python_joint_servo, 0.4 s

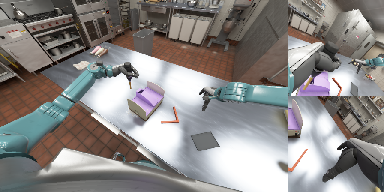R joints 104 51 -127 108 44 -46 83, 518 -260 210, 0 0 -100, 100 0 0, 71, tips 15 -12 123, 15 106 124, 7 43 74. L joints 39 36 -27 79 118 -58 6, 525 134 336, -30 -93 -22, -95 32 -6, 0, tips 15 -44 122, 21 -47 125, 5 -39 121. Torso joints 384. Base. Head 11 51. Camera 119 14 675, 62 12 -78, 20 -98 0
right.servo_j([1.821, 0.885, -2.217, 1.888, 0.760, -0.811, 1.449])
right.gripper.move(0.071)
right.move_thumb(0.015, -0.012, 0.123)
right.move_index(0.015, 0.106, 0.124)
right.move_middle(0.007, 0.043, 0.074)
left.servo_j([0.689, 0.622, -0.478, 1.385, 2.060, -1.010, 0.112])
left.gripper.move(0.000)
left.move_thumb(0.015, -0.044, 0.122)
left.move_index(0.021, -0.047, 0.125)
left.move_middle(0.005, -0.039, 0.121)
torso.move(0.384)
base.move(0.000, 0.000, 0.000)
head.move(0.197, 0.892)

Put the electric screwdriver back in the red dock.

right.servo_j([1.821, 0.883, -2.217, 1.889, 0.761, -0.814, 1.450])
right.move_index(0.015, 0.105, 0.124)
left.servo_j([0.690, 0.626, -0.478, 1.387, 2.059, -1.011, 0.112])
left.move_thumb(0.028, -0.075, 0.104)
left.move_index(0.017, -0.014, 0.101)
left.move_middle(0.005, -0.033, 0.117)
base.move(0.028, 0.075, 0.000)
